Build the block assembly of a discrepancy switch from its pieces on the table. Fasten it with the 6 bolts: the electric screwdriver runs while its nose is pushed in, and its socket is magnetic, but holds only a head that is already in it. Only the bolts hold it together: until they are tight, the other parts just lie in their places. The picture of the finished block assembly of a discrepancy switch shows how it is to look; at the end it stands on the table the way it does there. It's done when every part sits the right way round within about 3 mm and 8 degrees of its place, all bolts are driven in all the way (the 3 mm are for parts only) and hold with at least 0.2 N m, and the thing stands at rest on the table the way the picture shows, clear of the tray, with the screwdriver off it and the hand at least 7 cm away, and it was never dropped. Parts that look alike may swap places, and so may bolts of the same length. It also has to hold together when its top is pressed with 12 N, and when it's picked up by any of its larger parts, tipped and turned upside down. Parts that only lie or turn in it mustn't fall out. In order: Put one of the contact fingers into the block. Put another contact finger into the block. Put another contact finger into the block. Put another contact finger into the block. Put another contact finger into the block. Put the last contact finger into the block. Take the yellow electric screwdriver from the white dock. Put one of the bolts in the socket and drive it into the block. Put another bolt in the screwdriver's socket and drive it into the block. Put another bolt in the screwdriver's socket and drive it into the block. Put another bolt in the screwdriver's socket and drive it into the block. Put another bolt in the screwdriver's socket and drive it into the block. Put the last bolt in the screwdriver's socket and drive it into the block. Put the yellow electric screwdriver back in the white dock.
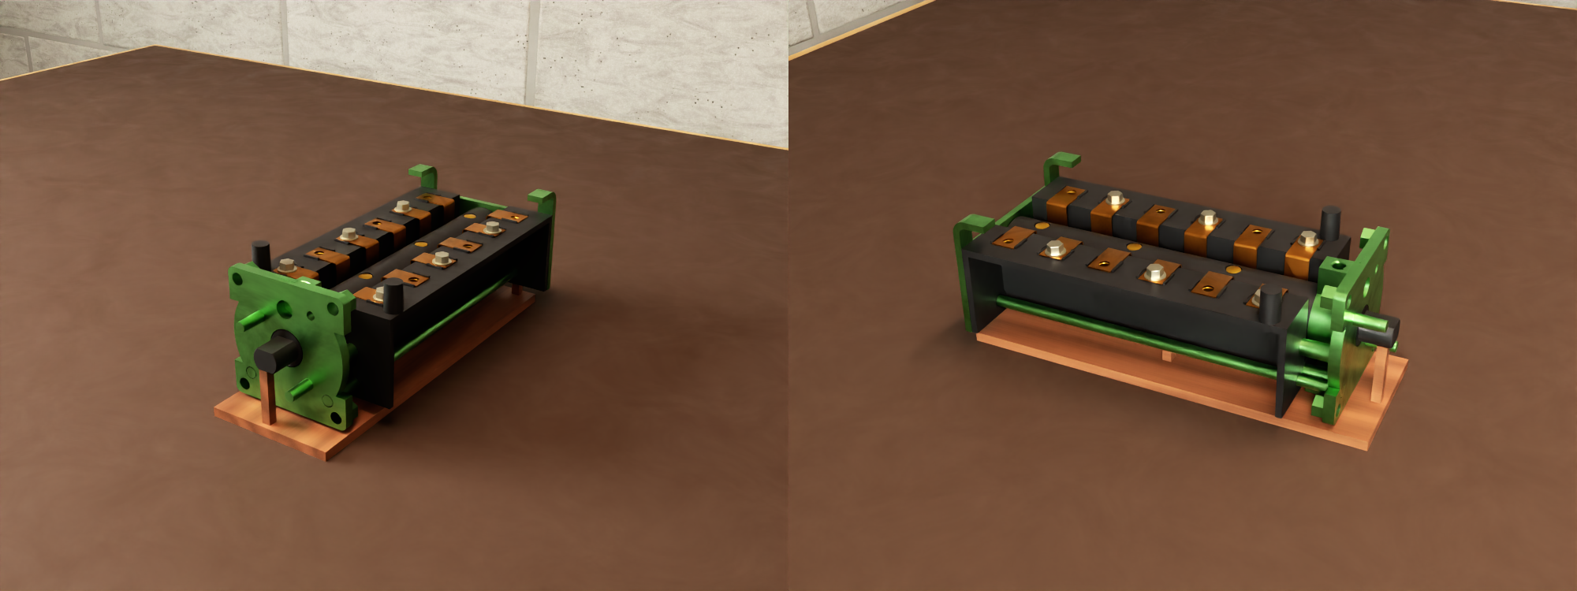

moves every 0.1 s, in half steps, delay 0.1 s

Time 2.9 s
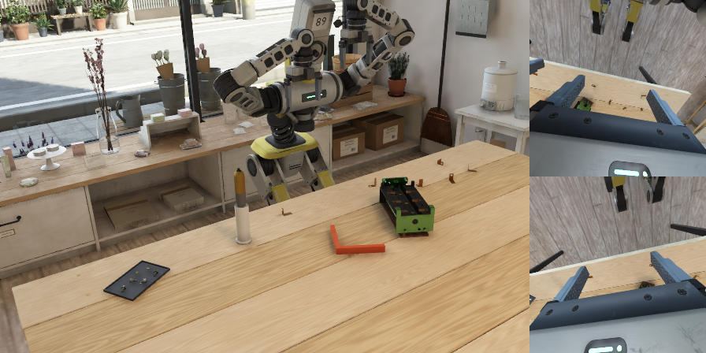C523 R527618687500600500586500552110e466596668 L577596723500600500586500552110e626575764

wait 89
R500492500 L500492500
R500478500e500478500 L500478500e500478500
R500464500e498462500 L500464500e502462500
R500454500e498450498 L500454500e504450500
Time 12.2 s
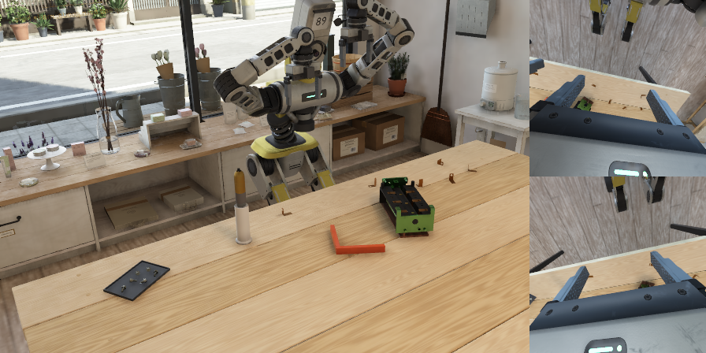C523 R527616686500600500586500552110e466594668 L577594723500600500586500552110e626573764

R500448500e500446498 L500448500e502444500
R500440500e500438498 L500440500e502436500
R500436500e500432496 L500436500e504430498
R500436500e499430494 L500436500e510426497
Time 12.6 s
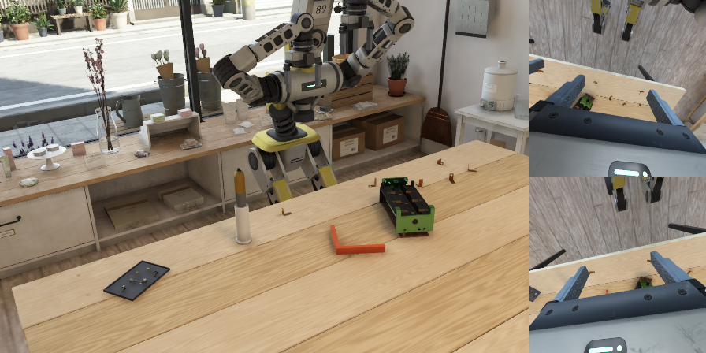C523 R527604686500600500586500552110e466583669 L577582723500600500586500552110e625562764

R500440500e499434490 L500440500e513428493
R500448500e499438486 L500448500e519434488
R500460500e498448484 L500458500e520442484
R500474500e498462484 L500470500e522454484
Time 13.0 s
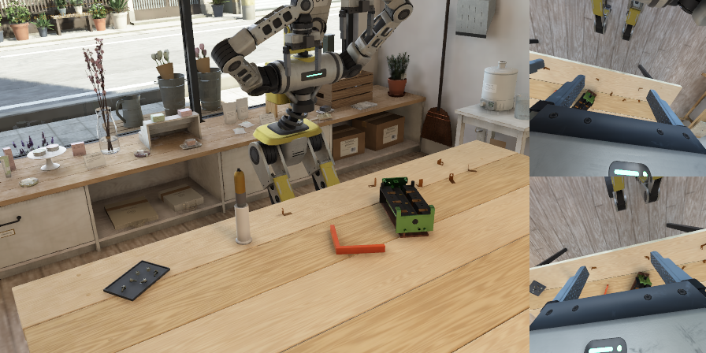C523 R527592686500600500586500552110e466571670 L577570723499600499585501552110e623550766

R500488500e497478486 L500486500e521470486
hold
hold
hold
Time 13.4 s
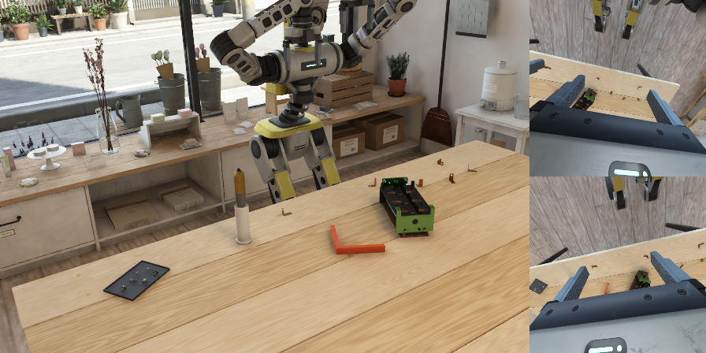C523 R527587687500600500585500552110e465565668 L577565723500600500586500552110e626544764

hold
hold
B500500499
R496500500 L498500498 B502500493
R490500499500504500500 L495500494500504500500 B504500484
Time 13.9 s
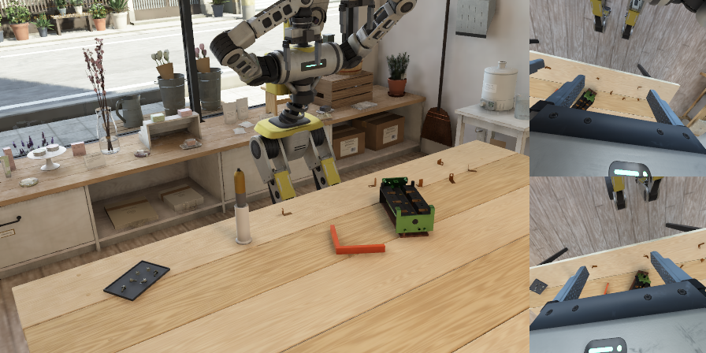C523 R527587687500600500586500552110e465566668 L577565723500600500586500552110e626544764

R482500498500506500500 L491500489500506500500 B507500473
R476500501500508500500e475498509 L486500485500508500500 B509500463
R474500503500508500500 L482498486500508500500 B512499454
R476500503500508500500e473498513 L483498488500508500500 B514499446
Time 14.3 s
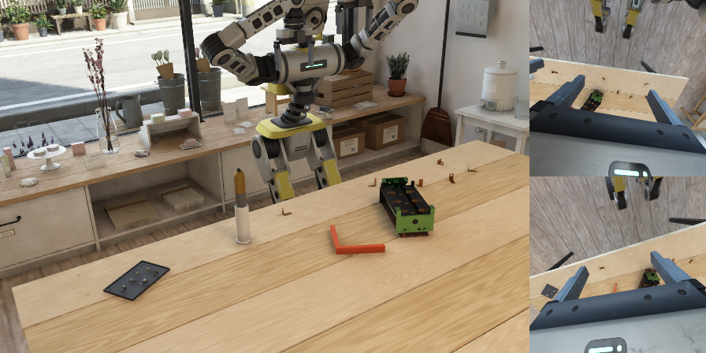C523 R518587685500600500591500542110e456566672 L572565716500600500591500542110e625544752

R476500503500508500500 L485500488500508500500 B515499439
R481498506500508500500 L487500489500508500500 B517499432
R483498508500506500500e481498514 L487500493500506500500 B518499427
R484500504500506500500 L489500493500506500500 B519499424
